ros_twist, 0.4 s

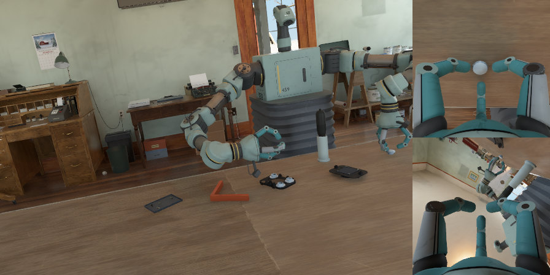R 498 -216 909, 0 100 0, -100 0 0, 23, tips 0 -20 133, 16 9 132, -17 9 132. L 431 232 782, 0 0 -100, 50 -87 0, 44, tips 0 30 133, 26 -15 133, -26 -15 133. Base. Camera 1575 -577 1247, -97 9 -24, 13 98 -15

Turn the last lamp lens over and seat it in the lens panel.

right_twist: {linear: {x: 0.000, y: 0.000, z: 0.000}, angular: {x: 0.00, y: 0.00, z: 0.00}}
right_gripper: {position: 0.023}
right_thumb: {thumb_x: 0.000, thumb_y: 0.000, thumb_z: 0.000}
right_index: {index_x: 0.000, index_y: 0.000, index_z: 0.000}
right_middle: {middle_x: 0.000, middle_y: 0.000, middle_z: 0.000}
left_twist: {linear: {x: 0.000, y: 0.002, z: -0.027}, angular: {x: 0.00, y: 0.00, z: 0.00}}
left_gripper: {position: 0.043}
left_thumb: {thumb_x: 0.000, thumb_y: 0.000, thumb_z: 0.000}
left_index: {index_x: 0.000, index_y: 0.000, index_z: 0.000}
left_middle: {middle_x: 0.000, middle_y: 0.000, middle_z: 0.000}
cmd_vel: {linear: {x: 0.000, y: 0.000}, angular: {z: 0.000}}
